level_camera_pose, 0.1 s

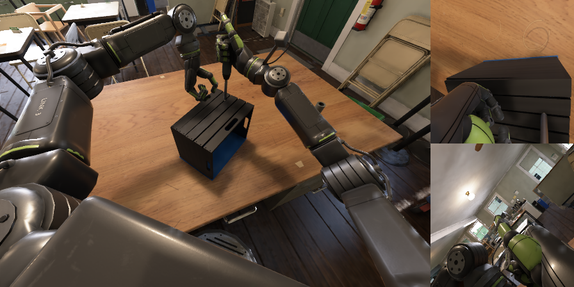R -24 202 502, -99 -10 3, 5 -17 98, 0, tips 64 95 80, 22 35 64, 5 32 57, -11 29 54, -28 42 69. L -6 352 462, 77 60 -23, 64 -75 18, 2, tips 18 -35 107, 18 -60 108, 6 -44 74, -10 -40 66, -21 -39 60. Base. Camera 602, 0 81 59, 100 0 0
R494551376401490503505483598000t500500500i500500500m500500500r500500500l500500500 L498588366577560477564425518002t500500500i500500500m500500500r500500500l500500500 B500500500

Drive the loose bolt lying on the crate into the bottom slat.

Ri500501498m500503499r500503497l500500499
